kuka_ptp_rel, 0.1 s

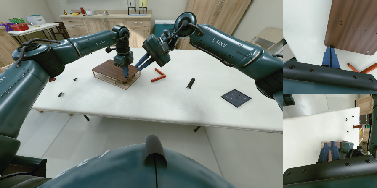R joints 90 24 -73 88 -70 66 -118, 485 56 220, 0 71 -70, 0 70 71, 9. L joints 95 22 -90 62 -87 94 107, 585 150 111, 0 0 -100, 92 -39 0, 1. Torso joints 256. Base. Head 6 45. Camera 110 8 426, 70 7 -71, 10 -99 0

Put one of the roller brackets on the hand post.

R: GRIP(9.7)
L: PTP_REL {A1 -0.09, A2 -0.14, A3 -0.16, A4 -0.21, A5 -0.16, A6 -0.02, A7 -0.34}
L: GRIP(2.6)
